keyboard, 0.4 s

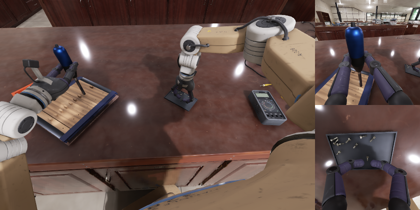R 122 529 473, 0 100 1, 74 1 -67, 14, tips 0 -16 130, 0 15 131. L -277 278 400, 18 9 98, 98 -4 -18, 23, tips 0 -6 151, 0 -45 156. Base. Head -28 50. Camera 543, 0 77 64, 100 0 0

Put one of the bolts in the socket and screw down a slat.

R> d2 f4 w1 x1 L> x15
